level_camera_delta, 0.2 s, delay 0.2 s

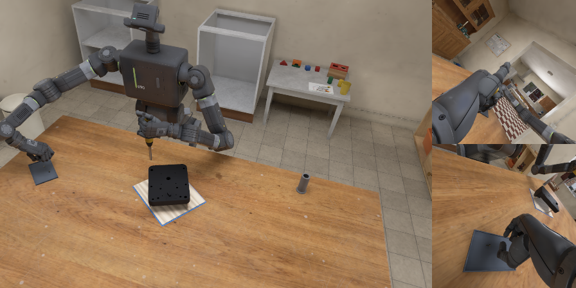R -712 1071 1083, 1 100 -1, 96 -1 28, 4, tips 18 34 107, 18 61 108, 6 43 74, -10 41 66, -21 39 59. L -261 777 1066, -82 -11 56, 54 19 82, 0, tips 67 -94 79, 21 -34 67, 6 -30 60, -11 -26 55, -29 -43 71. Base. Camera 1126, 5 65 76, 100 -7 0

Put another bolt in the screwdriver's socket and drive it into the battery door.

R486524504500496501499t500500500i500500500m500500500r500500500l500500500 L500500500500500499501t497499500i500499496m500497498r500497496l500500498
